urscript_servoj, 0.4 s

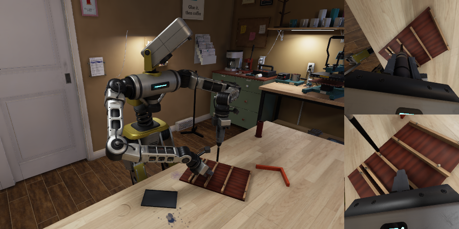R joints 48 27 -80 90 -111 35 -23, 434 55 35, 18 71 -68, 97 -23 1, 0. L joints 73 43 -76 112 -100 97 -52, 399 151 180, 0 0 -100, 87 -50 0, 29. Torso joints 425. Base. Camera 981 -655 679, -71 60 -36, 64 77 0
servoj([0.8400, 0.4629, -1.4003, 1.5682, -1.9369, 0.6148, -0.4010]) # right
rq_move(255) # right
servoj([1.2791, 0.7426, -1.3254, 1.9611, -1.7481, 1.6956, -0.9116]) # left
rq_move(187) # left
set_torso([0.425])
set_base([0.000, 0.000, 0.0000])

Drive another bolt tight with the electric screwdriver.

servoj([0.8356, 0.4536, -1.4122, 1.5442, -1.9391, 0.6262, -0.4037]) # right
rq_move(254) # right
servoj([1.2603, 0.7318, -1.3396, 1.9554, -1.7716, 1.6778, -0.9067]) # left
rq_move(254) # left
set_base([0.000, 0.000, 0.0002])
